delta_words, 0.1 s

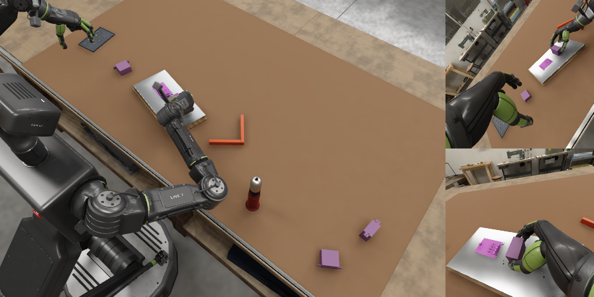R -189 1040 899, -43 71 56, 80 2 60, 50, tips 15 12 124, 24 76 126, 6 76 125, -10 43 56, -22 42 51. L -521 832 993, 0 100 0, -90 0 -43, 78, tips 15 0 125, 24 -93 126, 6 -94 125, -10 -40 66, -21 -39 59. Base. Camera 1863, 0 84 54, 100 0 0

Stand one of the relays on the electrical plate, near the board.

R right 0 open 14t500491500i500511500m500510500r500500501l500500500 L right 0 open 1t500500500i500500500m500499500r500500500l501500500 B500500500
